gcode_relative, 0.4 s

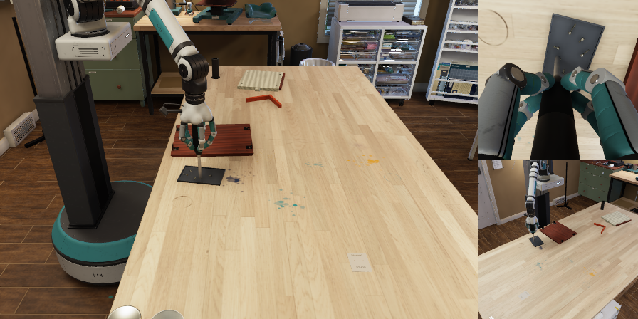R 525 -466 897, -1 0 -100, 76 65 -1, 25, tips 0 -21 145, 18 -6 146, 11 16 146, -13 18 146, -22 -7 146. Base. Camera 683 -1569 1505, -2 86 -52, 100 2 0

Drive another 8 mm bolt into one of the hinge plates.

G91 G1 X5.1 Y13.9 Z0.8 A0.0 B0.1 C-11.5 S10.6
M100 (thumb) -1.0 0.1 -0.1
M100 (little) -1.0 0.0 1.0
